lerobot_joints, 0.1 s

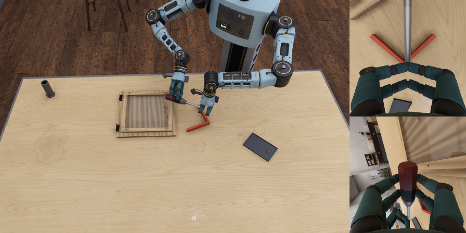R joints 52 48 -81 118 2 -50 -103, 539 -75 866, 80 34 -50, -49 -11 -86, 25, tips 19 -20 131, 19 21 130, -19 22 130, -19 -20 130. L joints 81 28 -91 87 82 -85 71, 506 97 853, 0 0 -100, -98 -20 0, 0, tips 19 5 109, 19 -5 109, -19 -6 108, -19 6 108. Torso joints 657. Base. Camera 1314 446 1995, -49 -33 -81, -57 82 1
{"right_j1.pos": 51.7, "right_j2.pos": 48.5, "right_j3.pos": -81.4, "right_j4.pos": 118.2, "right_j5.pos": 2.2, "right_j6.pos": -49.7, "right_j7.pos": -103.4, "right_grip.pos": 23, "right_thumb_x.pos": 18.7, "right_thumb_y.pos": -20.2, "right_thumb_z.pos": 130.9, "right_index_x.pos": 18.6, "right_index_y.pos": 21.4, "right_index_z.pos": 130.3, "right_middle_x.pos": -18.6, "right_middle_y.pos": 21.6, "right_middle_z.pos": 130.4, "right_ring_x.pos": -18.6, "right_ring_y.pos": -20.0, "right_ring_z.pos": 130.4, "left_j1.pos": 81.3, "left_j2.pos": 28.2, "left_j3.pos": -90.8, "left_j4.pos": 86.6, "left_j5.pos": 82.5, "left_j6.pos": -84.7, "left_j7.pos": 70.6, "left_grip.pos": 0, "left_thumb_x.pos": 18.5, "left_thumb_y.pos": 4.6, "left_thumb_z.pos": 108.8, "left_index_x.pos": 18.6, "left_index_y.pos": -4.7, "left_index_z.pos": 108.9, "left_middle_x.pos": -18.6, "left_middle_y.pos": -5.6, "left_middle_z.pos": 108.5, "left_ring_x.pos": -18.6, "left_ring_y.pos": 6.3, "left_ring_z.pos": 108.4, "t1.pos": 657.3, "forward.pos": 0.0, "left.pos": 0.0, "turn_left.pos": 0.0}

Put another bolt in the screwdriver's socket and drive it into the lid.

{"right_j1.pos": 51.7, "right_j2.pos": 47.4, "right_j3.pos": -81.4, "right_j4.pos": 118.1, "right_j5.pos": 2.0, "right_j6.pos": -50.3, "right_j7.pos": -103.2, "right_grip.pos": 9, "right_thumb_x.pos": 19.0, "right_thumb_y.pos": 4.7, "right_thumb_z.pos": 120.0, "right_index_x.pos": 18.6, "right_index_y.pos": -17.9, "right_index_z.pos": 106.8, "right_middle_x.pos": -18.6, "right_middle_y.pos": -17.7, "right_middle_z.pos": 107.3, "right_ring_x.pos": -18.6, "right_ring_y.pos": 17.0, "right_ring_z.pos": 109.9, "left_j1.pos": 81.3, "left_j2.pos": 28.0, "left_j3.pos": -90.8, "left_j4.pos": 86.5, "left_j5.pos": 82.5, "left_j6.pos": -84.6, "left_j7.pos": 70.6, "left_grip.pos": 0, "left_thumb_x.pos": 18.5, "left_thumb_y.pos": 1.9, "left_thumb_z.pos": 106.8, "left_index_x.pos": 18.6, "left_index_y.pos": -0.8, "left_index_z.pos": 105.9, "left_middle_x.pos": -18.6, "left_middle_y.pos": -2.2, "left_middle_z.pos": 106.0, "left_ring_x.pos": -18.6, "left_ring_y.pos": 1.8, "left_ring_z.pos": 105.9, "t1.pos": 657.4, "forward.pos": -0.1, "left.pos": 0.2, "turn_left.pos": 0.0}
